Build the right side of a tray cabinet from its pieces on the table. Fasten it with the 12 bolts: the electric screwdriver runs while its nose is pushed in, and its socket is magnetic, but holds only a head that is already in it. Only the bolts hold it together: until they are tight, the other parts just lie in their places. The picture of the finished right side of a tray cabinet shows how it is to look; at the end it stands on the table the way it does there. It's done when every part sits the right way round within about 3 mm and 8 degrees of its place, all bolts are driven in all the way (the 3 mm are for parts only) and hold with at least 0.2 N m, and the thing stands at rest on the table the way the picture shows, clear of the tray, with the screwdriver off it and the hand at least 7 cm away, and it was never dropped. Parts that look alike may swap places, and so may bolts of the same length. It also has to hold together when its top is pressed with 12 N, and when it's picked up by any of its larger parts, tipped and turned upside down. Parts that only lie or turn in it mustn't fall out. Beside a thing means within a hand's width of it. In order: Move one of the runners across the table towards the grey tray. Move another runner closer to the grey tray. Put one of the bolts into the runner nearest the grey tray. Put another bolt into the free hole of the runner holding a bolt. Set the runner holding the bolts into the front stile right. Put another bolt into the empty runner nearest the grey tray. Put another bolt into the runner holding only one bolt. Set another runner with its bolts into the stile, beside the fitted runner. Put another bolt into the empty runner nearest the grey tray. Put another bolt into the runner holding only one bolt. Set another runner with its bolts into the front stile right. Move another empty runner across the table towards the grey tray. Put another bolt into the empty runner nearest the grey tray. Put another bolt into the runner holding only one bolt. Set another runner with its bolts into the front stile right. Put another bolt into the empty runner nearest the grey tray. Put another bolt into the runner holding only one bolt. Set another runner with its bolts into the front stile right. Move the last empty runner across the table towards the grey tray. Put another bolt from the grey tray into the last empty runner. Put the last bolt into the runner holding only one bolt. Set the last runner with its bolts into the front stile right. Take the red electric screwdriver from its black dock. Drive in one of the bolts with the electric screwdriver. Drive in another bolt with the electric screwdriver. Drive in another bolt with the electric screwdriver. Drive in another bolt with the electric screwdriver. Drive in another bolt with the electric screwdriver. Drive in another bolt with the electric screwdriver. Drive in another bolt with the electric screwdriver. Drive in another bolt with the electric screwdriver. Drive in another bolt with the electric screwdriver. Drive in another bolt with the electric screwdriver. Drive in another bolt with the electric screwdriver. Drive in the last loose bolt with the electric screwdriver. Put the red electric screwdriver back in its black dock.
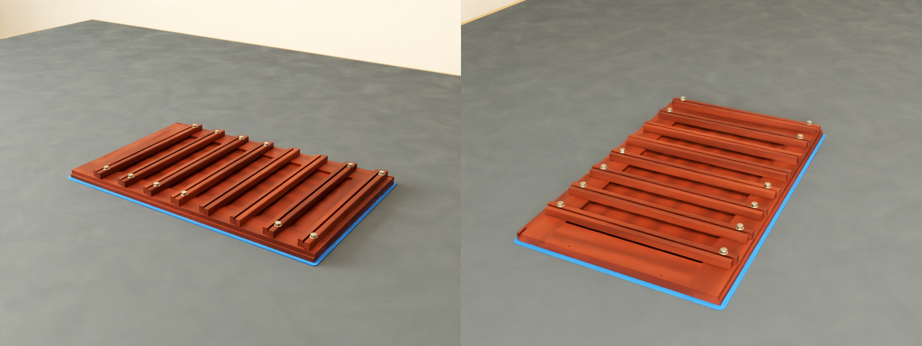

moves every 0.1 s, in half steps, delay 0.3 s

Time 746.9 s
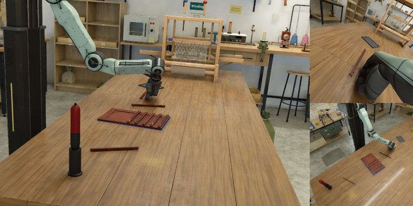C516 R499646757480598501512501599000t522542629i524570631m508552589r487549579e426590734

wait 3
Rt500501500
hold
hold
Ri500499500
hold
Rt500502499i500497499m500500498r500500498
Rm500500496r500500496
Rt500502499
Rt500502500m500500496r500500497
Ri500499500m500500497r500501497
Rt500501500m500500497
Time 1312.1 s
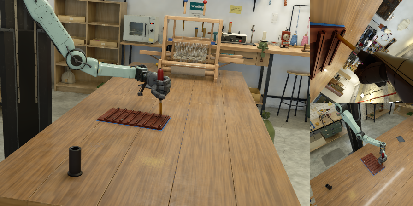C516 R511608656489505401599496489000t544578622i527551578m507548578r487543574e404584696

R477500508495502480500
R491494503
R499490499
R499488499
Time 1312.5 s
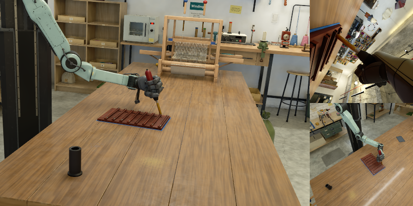C516 R502609659489499401595469490000t544578622i527551578m507549578r487543574e400586697

R496486501503500503500
R490484501503500509500
R482484504505500517500
R473486506509500524500i502504488
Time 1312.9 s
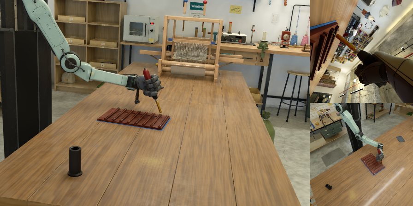C516 R502607659489499401594469490000t544578622i527551578m507549578r487543574e399587697

R467488506511500529500
R467492506512500530500
R467496506512500530500
R470498506511502529500
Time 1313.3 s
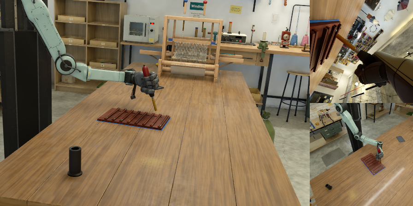C516 R498604660489501401598481489000t544578622i527551578m507549578r487543574e393590695

R479500507509502521500
R486500505507502513500
hold
R497498500501500501500i501504488
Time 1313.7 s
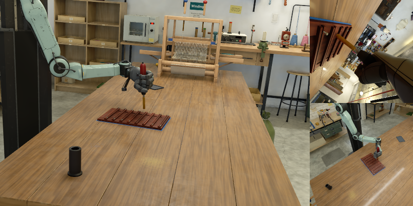C516 R490604661488506401599507489000t544578622i527551578m507549578r487543574e385593694

hold
Rm499501495
Rt498506495
hold
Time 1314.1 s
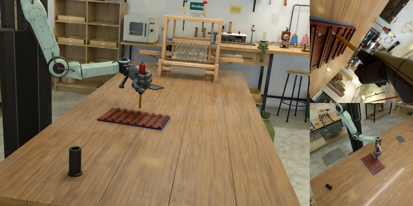C516 R489604662488506401599512489000t544578622i527551578m507549578r487543574e385593694

hold
Rt498506496
R500498500503500500500m500501495
hold
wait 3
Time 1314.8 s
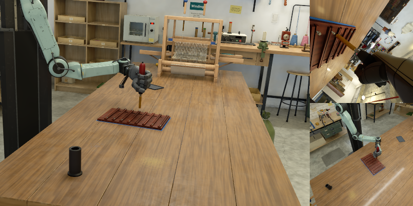C516 R489604662488507401599512489000t544578621i527551578m507549578r487543574e385593694

R500504500t498506497m501501495
R501514499
R500518497
R499512499
hold
Rt497506495
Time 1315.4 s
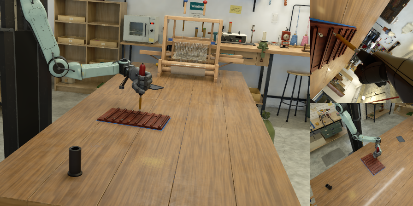C516 R489606661488506401599512489000t544578623i527551578m507549578r487543574e385593694

Ri500504488
hold
Rm500502495
hold
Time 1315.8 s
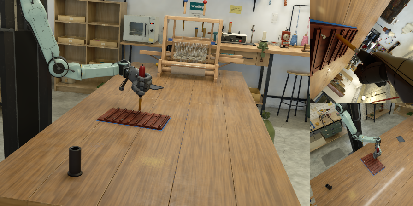C516 R489607661488507401599512489000t544578622i527551578m507549578r487543574e385593694

R500502500
R500504497i501504488r500507489
R499506496
R500508497m499501494
R499508499
R499508499497500500500t498506496
hold
